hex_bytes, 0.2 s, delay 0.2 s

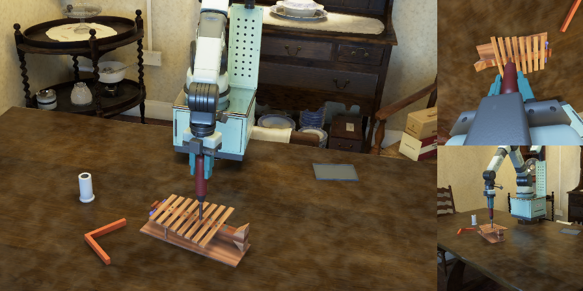R -17 838 1258, 0 100 -4, -90 1 44, 32. Camera 1072, 2 51 86, 100 -4 0

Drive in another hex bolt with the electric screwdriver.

7FE8008088057F3803FFF
